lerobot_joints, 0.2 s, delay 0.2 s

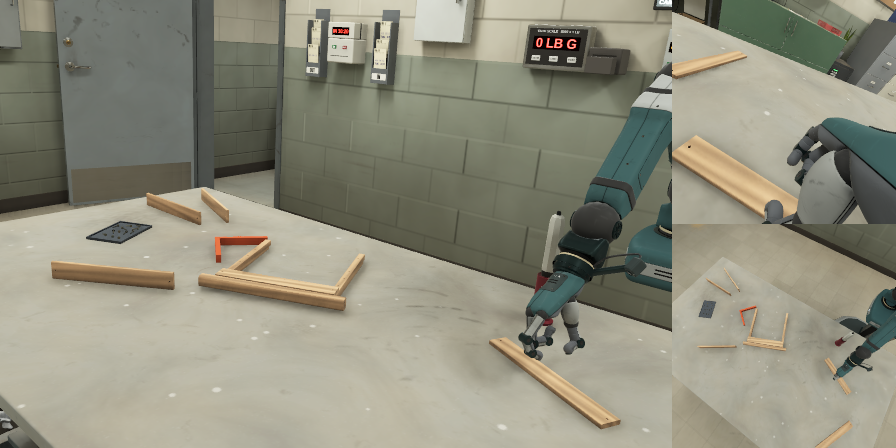R joints -82 40 96 4 25, 121 647 41, -24 12 -96, 46 89 0, 29, tips 16 17 107, 16 78 108, 6 44 74. Torso joints 508. Base. Camera -126 1528 501, 60 -75 -29, -77 -64 6
{"j1.pos": -82.2, "j2.pos": 40.1, "j3.pos": 95.9, "j4.pos": 4.3, "j5.pos": 25.2, "grip.pos": 30, "thumb_x.pos": 16.3, "thumb_y.pos": 17.0, "thumb_z.pos": 106.5, "index_x.pos": 16.2, "index_y.pos": 77.9, "index_z.pos": 107.8, "middle_x.pos": 6.4, "middle_y.pos": 44.0, "middle_z.pos": 74.5, "t1.pos": 507.7, "forward.pos": 0.0, "left.pos": 0.0, "turn_left.pos": 0.0}

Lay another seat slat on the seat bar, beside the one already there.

{"j1.pos": -81.8, "j2.pos": 43.6, "j3.pos": 96.1, "j4.pos": 0.6, "j5.pos": 24.1, "grip.pos": 30, "thumb_x.pos": 16.2, "thumb_y.pos": 16.6, "thumb_z.pos": 106.3, "index_x.pos": 16.2, "index_y.pos": 78.0, "index_z.pos": 107.8, "middle_x.pos": 6.4, "middle_y.pos": 44.0, "middle_z.pos": 74.6, "t1.pos": 507.7, "forward.pos": 0.0, "left.pos": 0.0, "turn_left.pos": 0.0}
